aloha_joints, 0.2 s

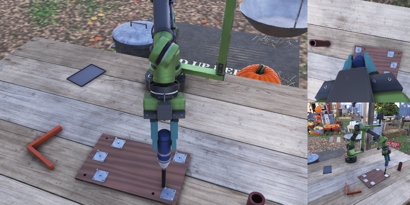R joints -9 24 13 87 -21 58 -13, 498 170 965, 33 13 -93, 36 -93 -1, 34. Camera 966 331 1502, -72 -29 -64, -36 93 -1
[-0.149, 0.415, 0.229, 1.516, -0.372, 1.006, -0.235, 0.37]

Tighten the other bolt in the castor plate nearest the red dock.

[-0.154, 0.411, 0.225, 1.522, -0.375, 1.003, -0.217, 0.00]
